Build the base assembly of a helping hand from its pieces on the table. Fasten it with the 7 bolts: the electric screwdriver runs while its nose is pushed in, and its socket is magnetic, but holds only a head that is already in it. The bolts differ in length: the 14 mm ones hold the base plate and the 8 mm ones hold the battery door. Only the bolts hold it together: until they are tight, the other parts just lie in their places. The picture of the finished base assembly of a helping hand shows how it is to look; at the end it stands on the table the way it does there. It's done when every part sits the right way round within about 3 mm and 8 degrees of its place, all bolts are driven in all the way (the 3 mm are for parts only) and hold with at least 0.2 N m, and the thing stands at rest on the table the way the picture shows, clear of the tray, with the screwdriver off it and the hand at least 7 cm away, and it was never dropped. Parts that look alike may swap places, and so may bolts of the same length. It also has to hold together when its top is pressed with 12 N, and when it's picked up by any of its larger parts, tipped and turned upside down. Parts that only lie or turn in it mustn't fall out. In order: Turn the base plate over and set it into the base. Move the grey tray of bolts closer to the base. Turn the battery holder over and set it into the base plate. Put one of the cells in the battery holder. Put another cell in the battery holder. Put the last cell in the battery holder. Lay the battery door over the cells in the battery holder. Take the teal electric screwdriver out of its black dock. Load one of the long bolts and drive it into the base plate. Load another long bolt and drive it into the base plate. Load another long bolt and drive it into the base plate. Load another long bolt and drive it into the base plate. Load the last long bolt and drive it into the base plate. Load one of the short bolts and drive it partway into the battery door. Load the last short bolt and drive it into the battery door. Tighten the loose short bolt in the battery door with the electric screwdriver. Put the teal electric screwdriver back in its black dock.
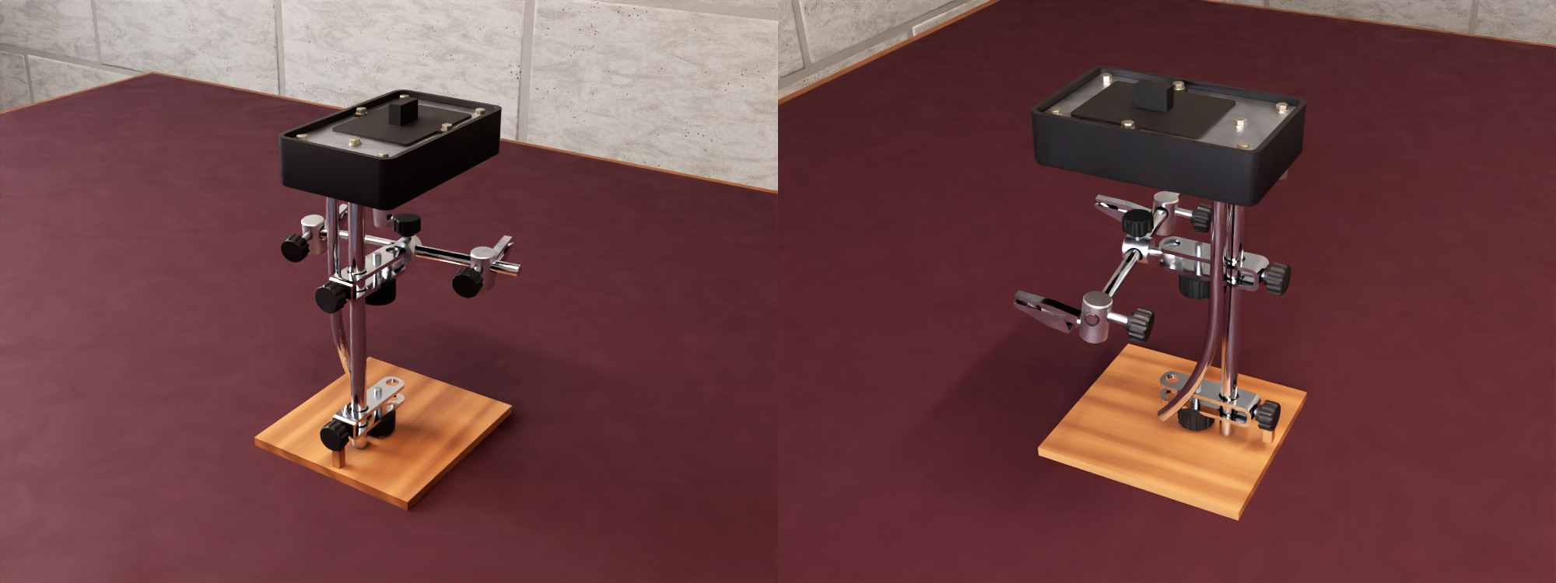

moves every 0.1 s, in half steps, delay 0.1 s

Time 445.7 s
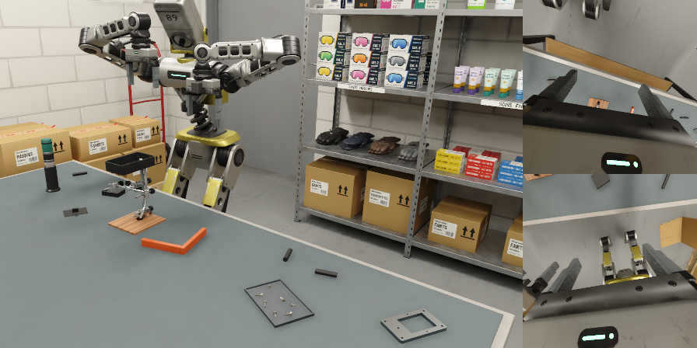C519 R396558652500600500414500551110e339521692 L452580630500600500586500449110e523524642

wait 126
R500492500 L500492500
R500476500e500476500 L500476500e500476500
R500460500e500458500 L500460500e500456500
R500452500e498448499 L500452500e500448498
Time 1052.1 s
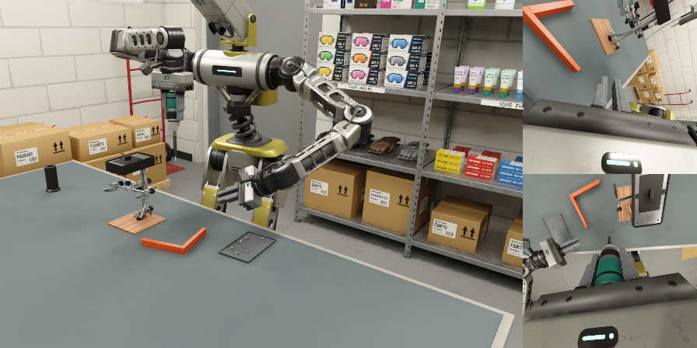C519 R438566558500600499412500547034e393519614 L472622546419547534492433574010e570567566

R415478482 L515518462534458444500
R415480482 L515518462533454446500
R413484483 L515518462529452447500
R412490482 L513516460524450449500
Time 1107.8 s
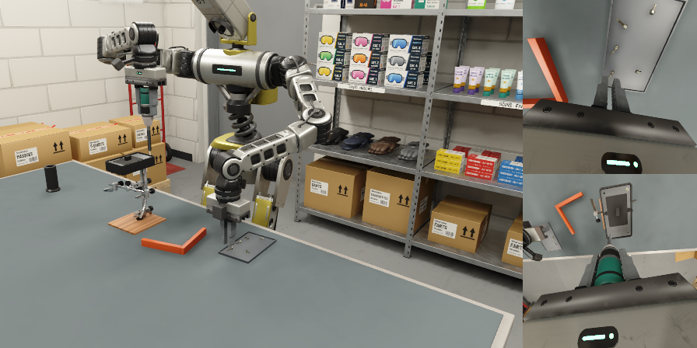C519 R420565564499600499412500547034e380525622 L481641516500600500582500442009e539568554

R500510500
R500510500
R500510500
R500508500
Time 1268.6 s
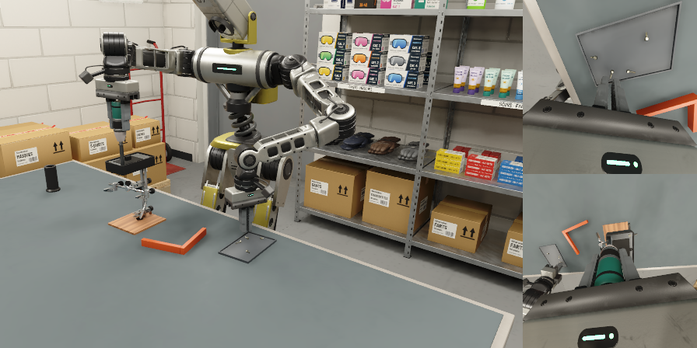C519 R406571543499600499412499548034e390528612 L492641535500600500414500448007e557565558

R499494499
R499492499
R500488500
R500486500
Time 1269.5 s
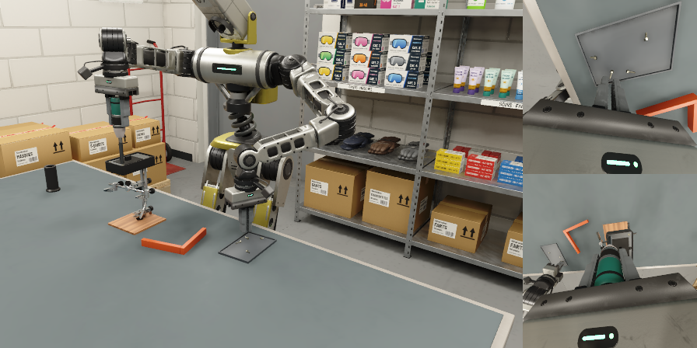C519 R406568543499600500412499548034e391527612 L492641535500600500414500448007e557565558

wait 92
L500500500500500500503
L503502497
L503506494
L504508493
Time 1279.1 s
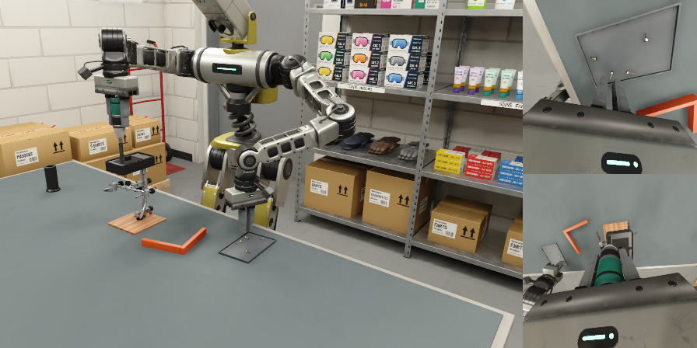C519 R406568543499600499412499548034e391527612 L492642535500600500415500448010e557565558

L504508493
L504506493
L504506493
L503508494
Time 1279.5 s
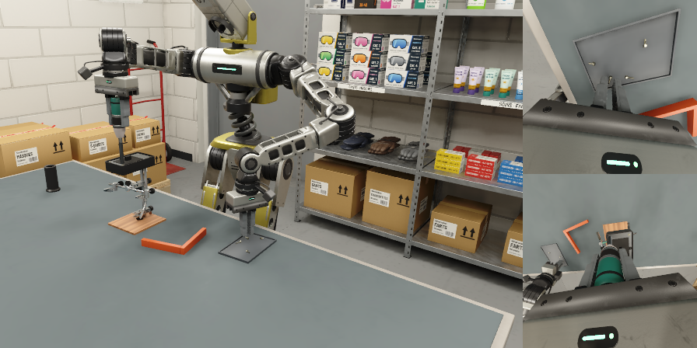C519 R406568543499600500412499548034e391527612 L493643533500600500414500448010e557566558

L503508497
L501508499
L501510499
L500510500
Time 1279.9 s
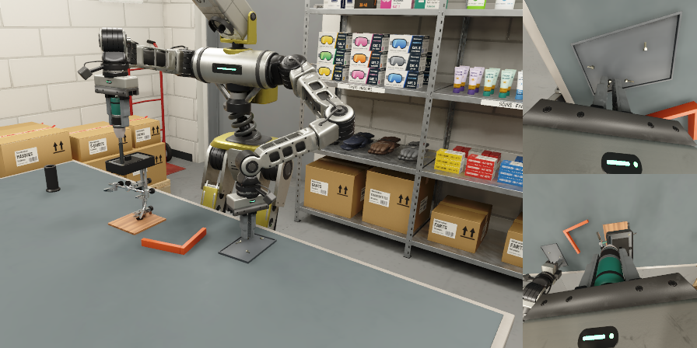C519 R406568543499600499412499548034e391527612 L493645532500600500414500448010e556566558

L501510501
L500508500
L500506500
L500500500
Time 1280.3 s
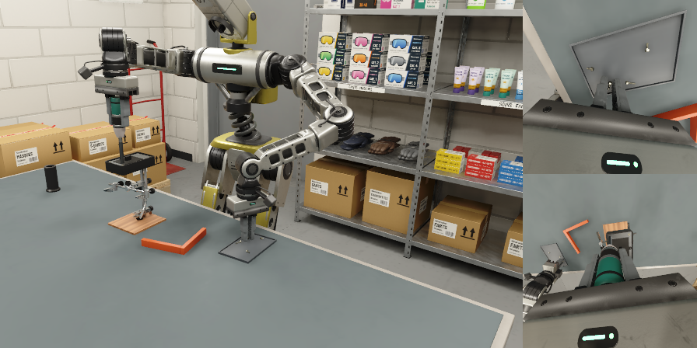C519 R406568543499600499412499548034e391527612 L493646532500600500414500448010e556567559

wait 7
L500500500500500500497
hold
hold
L500500500500500500508
hold
hold
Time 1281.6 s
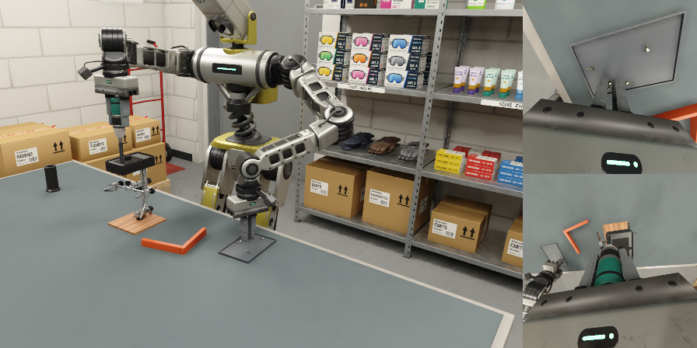C519 R406568543499600499412499548034e391527612 L493646532500600500414500448010e556567559

L500500500500500500497
hold
hold
hold
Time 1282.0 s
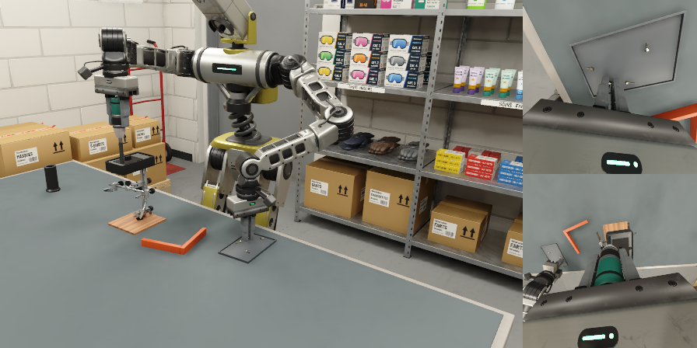C519 R406568543499600500412499548034e391527612 L493646532500600500414500448006e556567559

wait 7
L500496500
L500492500
L500488500500506500500
L501488501500518500500
L503494500500534500500
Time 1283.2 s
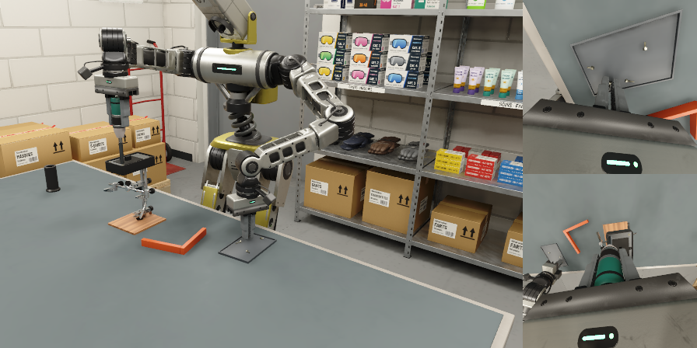C519 R406568543499600500412499548034e391527612 L493645532500600500413500451006e556567559

L504498498500546500500
L503500497500552500500
L503500497500552500500
L504500499500552500500
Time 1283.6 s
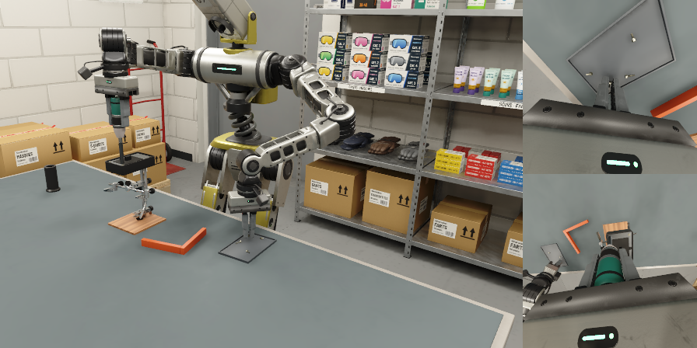C519 R406568543499600500412499548034e391527612 L494644532500600500401500483006e557565558

L504500498500550500500
L503502500500546500500
L501504499500536500500
L501506499500520500500
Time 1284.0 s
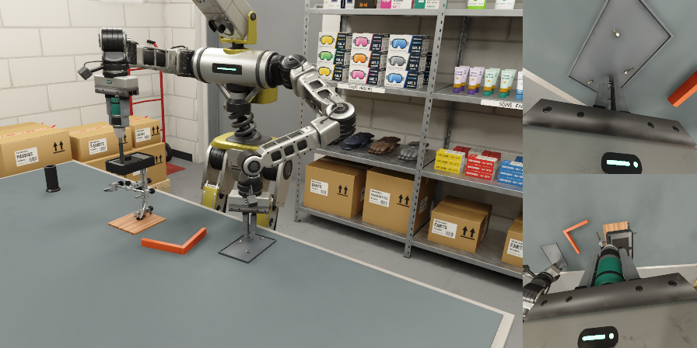C519 R406568543499600500412499548034e391527612 L495644532500600500402500518006e557565558

L500508500
L500508500
L500506500500500500500
hold
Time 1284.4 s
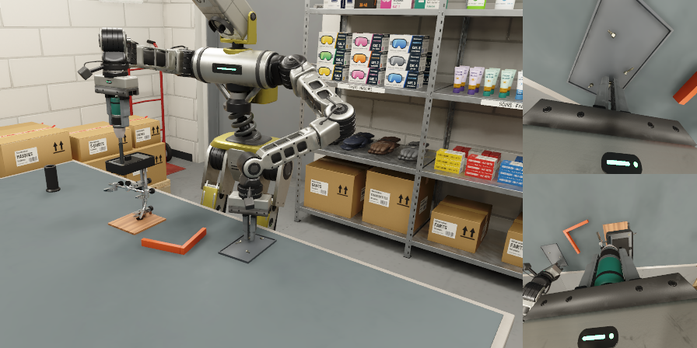C519 R406568543499600500412499548034e391527612 L495646531500600500403500523006e557565558

hold
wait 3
L500500500500500500505
hold
hold
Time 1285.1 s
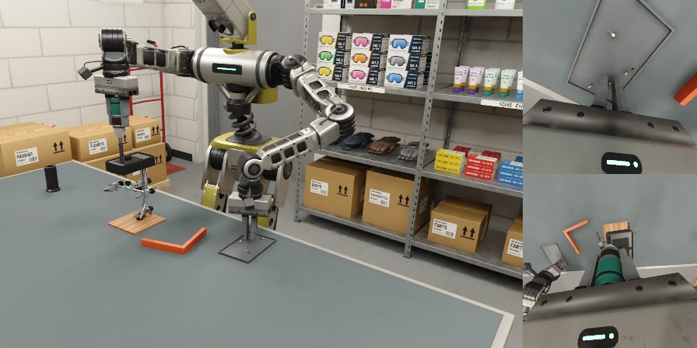C519 R406568543499600500412499548034e391527612 L495646531500600500403500523011e556565558

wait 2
L500496500
L500492503
L502486504
L503484508
L503482511
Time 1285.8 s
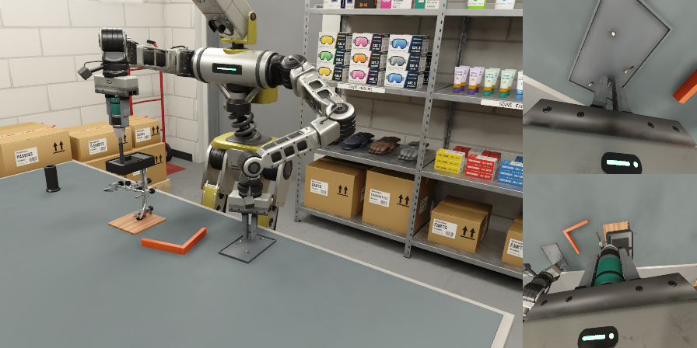C519 R406568543499600500412499548034e391527612 L495645532500600500403500523011e557565558

L503484511
L502490510
L502494507
hold
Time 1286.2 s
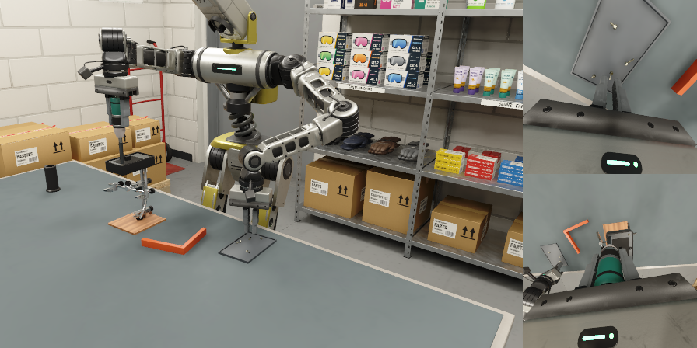C519 R406568543499600500412499548034e391527612 L495641534500600500403500523011e559563559

hold
hold
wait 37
L500504500
L500508500500498500500
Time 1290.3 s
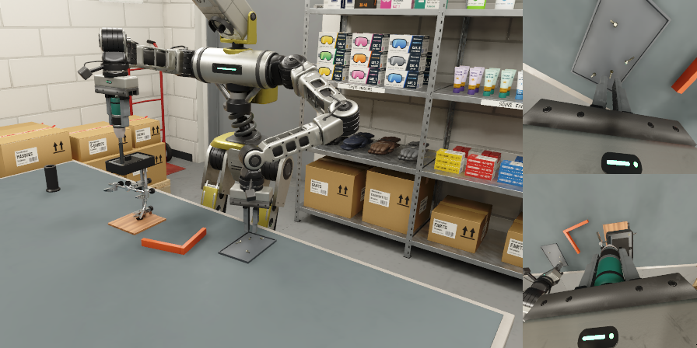C519 R406568543499600500412499548034e391527612 L495641534500600500403500523011e559563559

L500510503
L500510503
L501510501
L500510500
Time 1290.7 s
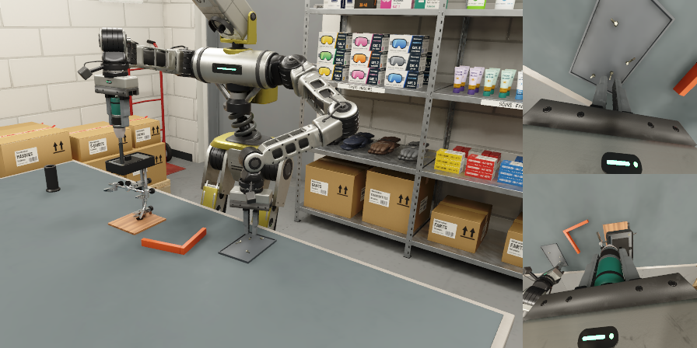C519 R406568543499600500412499548034e391527612 L495643535500600500403500523011e559564559

L500510500
L500510500
L500508500
L500508500
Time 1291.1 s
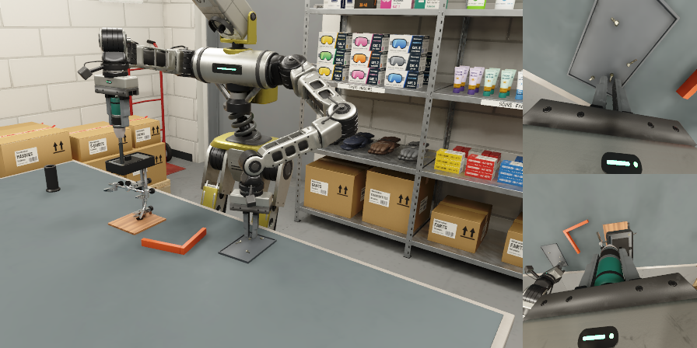C519 R406568543499600500412499548034e391527612 L495645535500600500403500523011e558565559

L500508500
L500508500
L500500500
hold
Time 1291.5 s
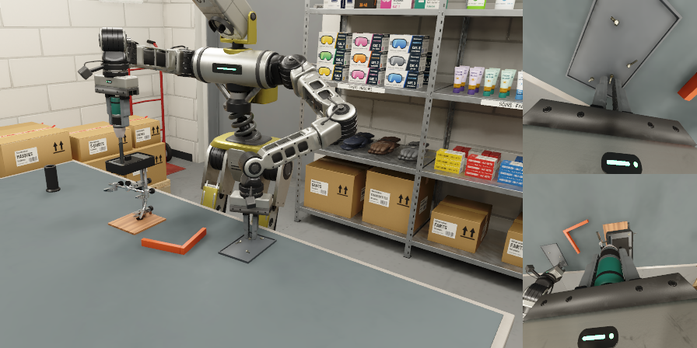C519 R406568543499600499412499548034e391527612 L495646535500600500403500523011e558565559

hold
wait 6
L500500500500500500489
hold
hold
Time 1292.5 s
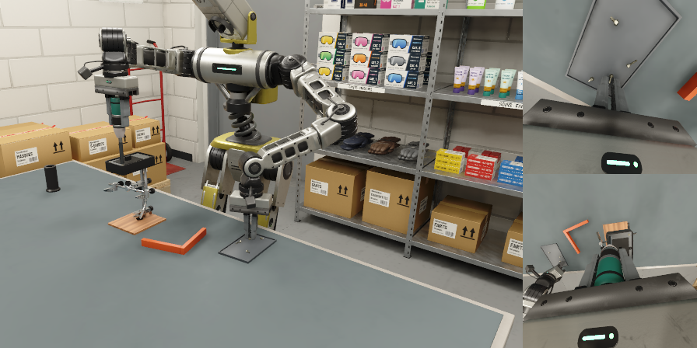C519 R406568543499600499412499548034e391527612 L495646535500600500403500523002e558565559

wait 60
L500498500
L500494500
R500496500 L497486503502504504500
R500494500 L492480506502510510500
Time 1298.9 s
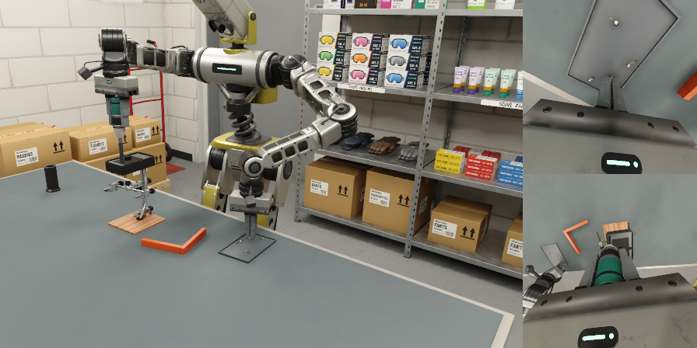C519 R406568543499600500412499548034e391527612 L495645535500600500403500523002e558565559

R501488501 L482476513505520518500
R504482501 L472474520506532525500
R511480505 L465474525508542532500
R526484511 L460474531506548539500
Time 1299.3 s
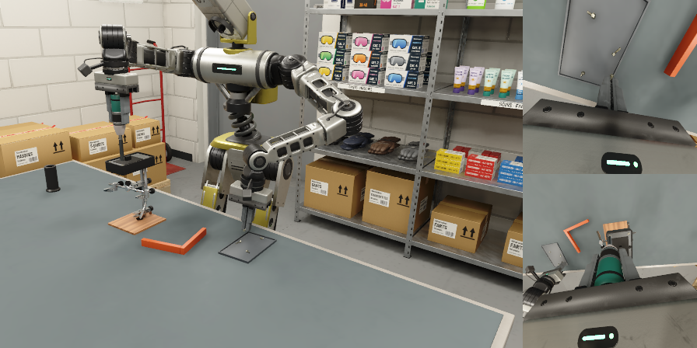C519 R406566543499600500412499548034e392526612 L491640538486599505410485540002e562563560

R544492520 L457474533504548542500
R561500528 L458474535501548545500
R571508533 L458472532497548547500
R577512535 L458472532492546548500
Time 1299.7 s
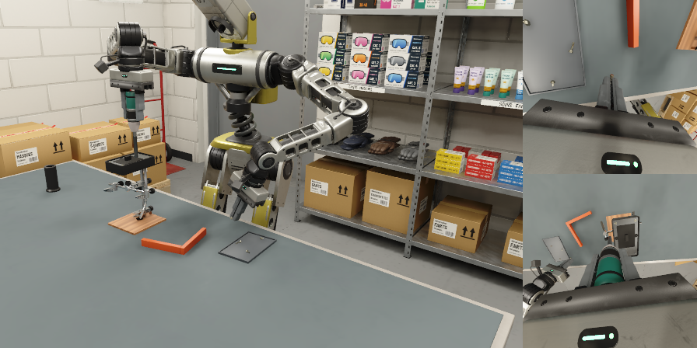C519 R417565547499600499412499548034e391525613 L482635545460590517438460567002e566563563

R580514535 L458470532490544548500
R580514535 L460468533487542551500
R579514537 L461468532483540553500
R579512537 L461470532481536554500
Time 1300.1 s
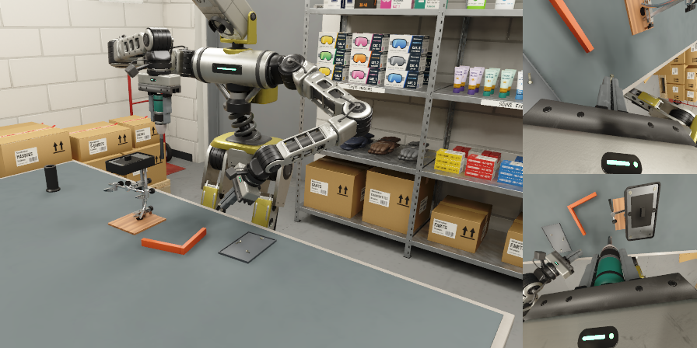C519 R434568555499600499412499548034e391526612 L473628552437573527479451585002e570565566

R577512535 L461468532478534554500
R577514535 L464468532476530554500
R570516531 L464466532474526556500
R556520526 L464466532473524557500
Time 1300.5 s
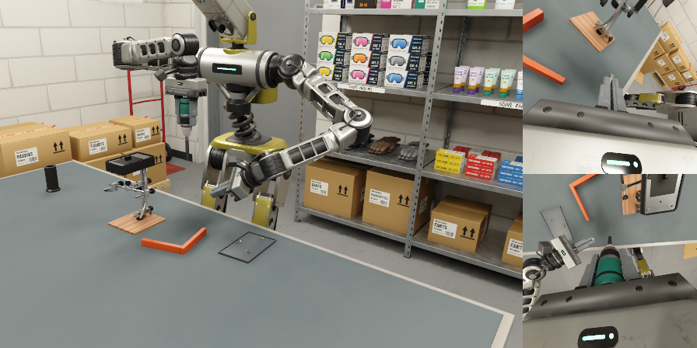C519 R450572562499600499412499548034e396528609 L465621559419549534517465592002e571571570

R537524516 L465470530474520553500
R520526508 L471474525475514546500
R507522504 L478480517481510537500
R501514501 L485486513488506524500
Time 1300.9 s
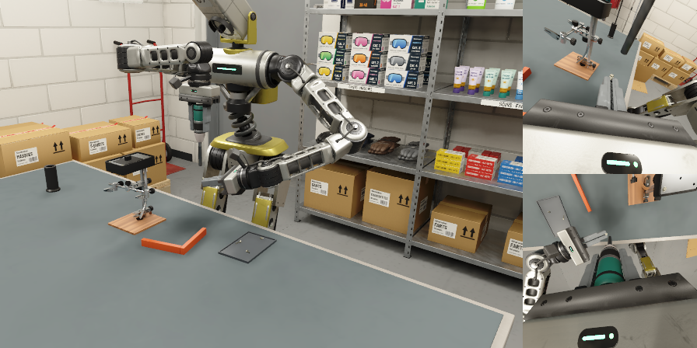C519 R457577565499600499412499548034e399530607 L458615564411524538537492592002e569581575

R500508500 L493492507493504513500
L497496503
hold
hold
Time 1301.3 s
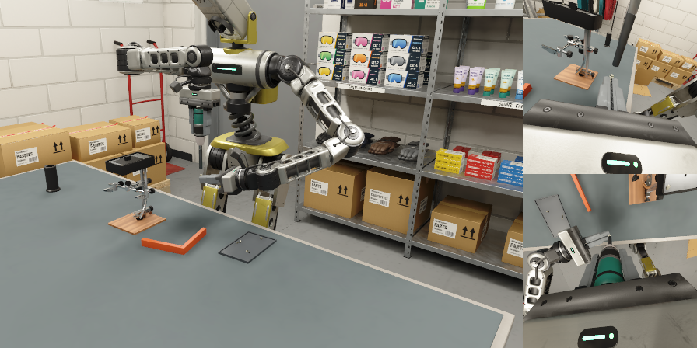C519 R457579566499600499412499548034e399531607 L457614565410518540540499592002e567584578

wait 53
R500504500
R500510500
R500516500
R500516500
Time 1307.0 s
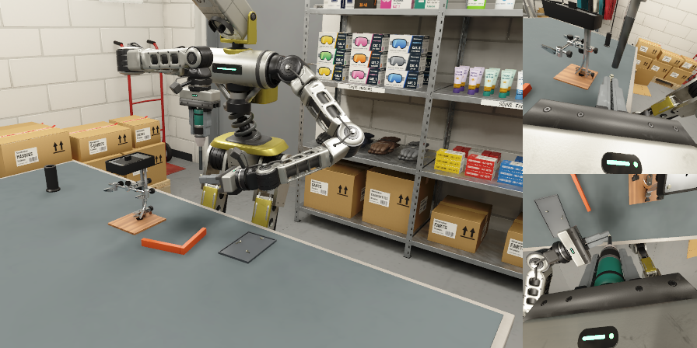C519 R457580566499600499412499548034e399532607 L457614565410518540540499592002e567584577

R500512500
R500508500
R499506499
hold
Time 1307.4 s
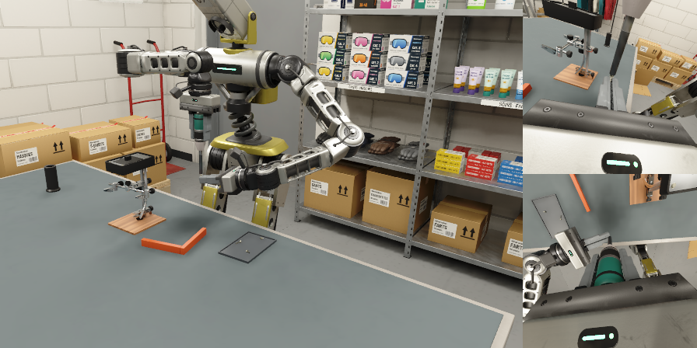C519 R457583565499600499412499548034e399533607 L457614565410518540540499592002e567584577

R500502497
R501500499
R504500501
hold
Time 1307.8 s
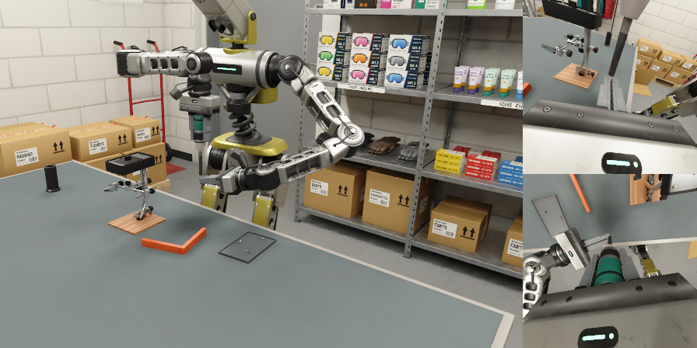C519 R457583565499600500412499548034e399534607 L457614565410518540540499592002e567584577

R501500504
hold
R497500503
R496498501501500499500 L500500500
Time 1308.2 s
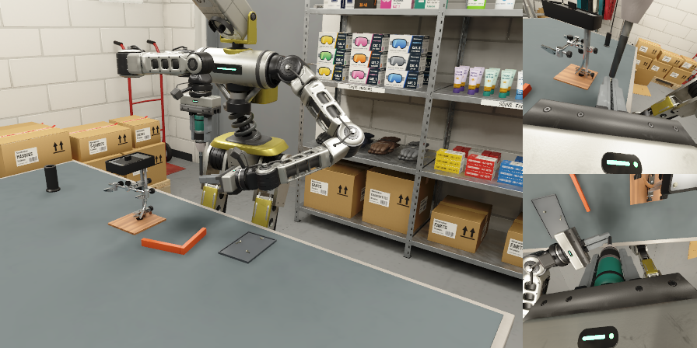C519 R457584566499600499412499548034e399534607 L457614565410518540540499592002e567584577

R497498500
R497498497
R500500497
R500502500
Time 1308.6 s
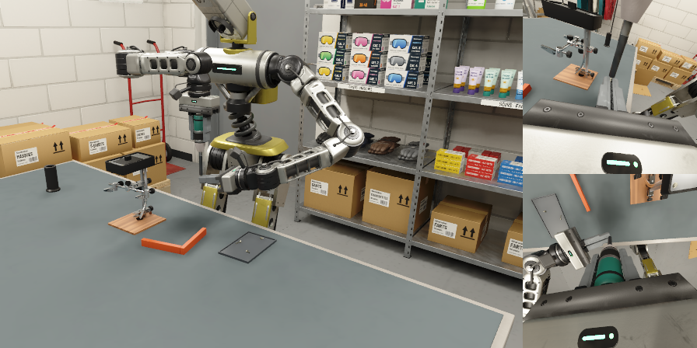C519 R457584565500600499412500547034e398534607 L457614565410518540540499592002e567584577

R501508501
R501514501
R500514500
L500494500500500503500
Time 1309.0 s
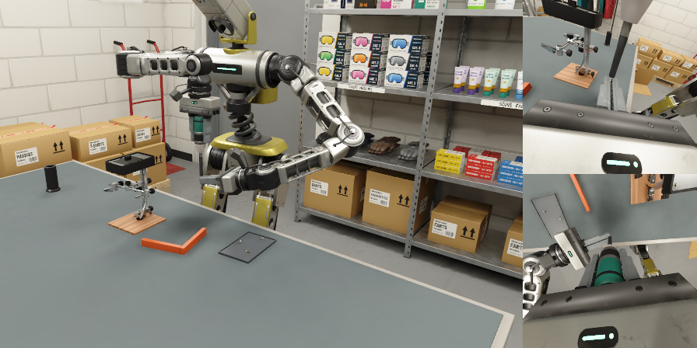C519 R457585565500600499412500548034e399534607 L457614565410519540540499592002e567584577

R499508501 L497492500502500507500
L497494500504500513500
L497496500507500515500
L499496501507500515500
